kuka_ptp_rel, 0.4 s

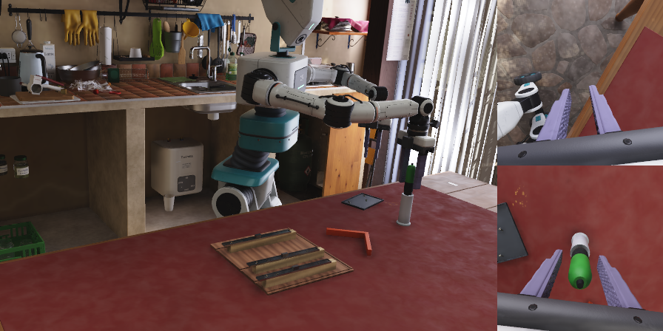R joints 83 21 -81 65 -98 93 0, 578 -146 151, 0 0 -100, 68 -74 0, 60. L joints 81 62 -89 114 -97 85 140, 410 279 113, 0 0 -100, 100 -4 0, 32. Torso joints 363. Base. Camera 569 -1943 702, -28 91 -29, 95 31 5

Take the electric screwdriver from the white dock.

R: PTP_REL {A1 -1.19, A2 -0.01, A3 -0.45, A4 -0.15, A5 -0.62, A6 -1.30, A7 -0.11}
